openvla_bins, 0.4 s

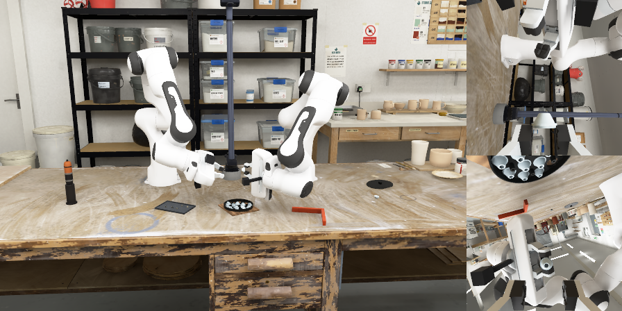R -51 66 1595, 92 30 25, -6 -52 85, 34. L 57 58 1601, -77 -24 60, 0 -93 -37, 22. Camera 618, 0 -97 -24

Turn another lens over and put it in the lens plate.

143 128 129 128 128 128 111 109 128 127 128 128 128 54
